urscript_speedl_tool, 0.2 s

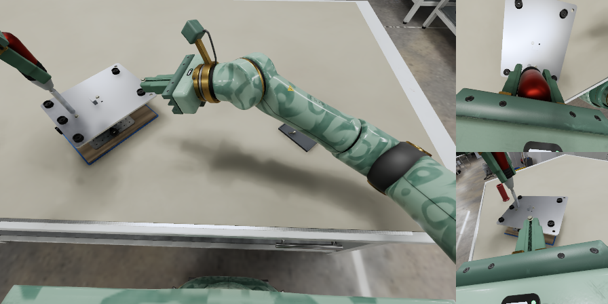R -158 298 333, -92 27 27, 28 -1 96, 3. L -359 263 334, 20 96 20, 69 0 -72, 36. Base. Camera 455, 0 86 51, 100 0 0

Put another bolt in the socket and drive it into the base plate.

speedl(in_tool([0.000, 0.000, 0.000, 0.00, 0.00, 0.00]), a=5) # right
rq_move(254) # right
speedl(in_tool([0.005, 0.000, -0.018, 0.00, 0.00, 0.00]), a=5) # left
rq_move(255) # left
set_base([0.000, 0.000, 0.00])
